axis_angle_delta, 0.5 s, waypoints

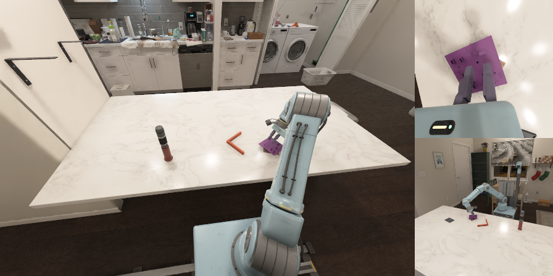R 551 -255 829, -13 41 -90, 95 31 0, 18. Base. Camera 21 175 1397, 71 -8 -70, -12 -99 0

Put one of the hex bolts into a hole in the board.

position: 2.4 1.6 -0.1; rotation: 0.15 0.11 0.98 34.0
